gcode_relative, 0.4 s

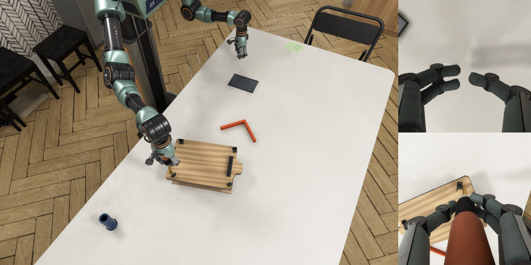R 521 -589 202, -3 2 -100, -100 0 3, 18, tips 0 -19 145, 12 16 146, -12 18 146. L 423 253 45, 0 1 -100, -76 66 1, 11, tips 0 14 130, 12 -14 131, -12 -14 131. Base. Camera 905 -901 1088, -32 45 -83, 86 52 -5

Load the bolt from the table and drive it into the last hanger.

T1 G91 G1 X-1.1 Y-0.6 Z2.5 A0.0 B0.0 C0.0 S3.5
T2 G91 G1 X0.0 Y0.0 Z0.0 A0.0 B0.0 C0.0 S10.7
